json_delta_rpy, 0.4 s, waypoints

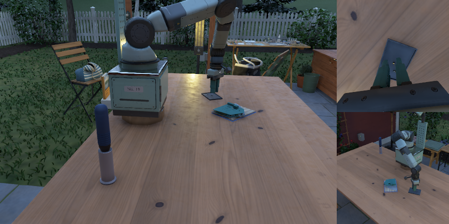R 331 332 800, 0 0 -100, -57 -82 0, 18. Camera 261 -1102 1241, -12 92 -38, 99 13 0

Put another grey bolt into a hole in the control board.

{"arm": {"position": {"x": -0.1, "y": -2.9, "z": -24.0}, "rotation": {"roll": -0.1, "pitch": 0.0, "yaw": -4.6}, "grip": 0.14}}
